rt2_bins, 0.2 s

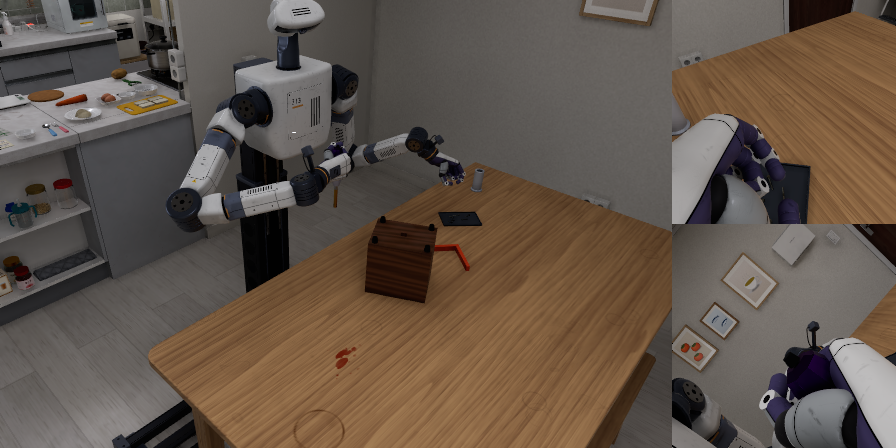R 310 -57 412, -77 64 3, 64 77 9, 0, tips 35 65 102, 20 37 68, 5 36 68, -9 31 65, -21 31 64. L 456 437 161, 53 -18 -83, -30 -96 2, 8, tips 18 -31 107, 18 -63 108, 6 -44 74, -10 -40 66, -21 -39 59. Base. Camera 1315 -1131 1065, -58 62 -53, 73 69 2

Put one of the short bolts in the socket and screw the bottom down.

0 128 128 128 128 128 128 255 128 128 128 128 128 128 128 128 128 128 128 128 128 128 128 120 139 108 137 155 153 226 127 131 128 128 131 127 128 128 126 128 128 126 128 127 127 128 128 128
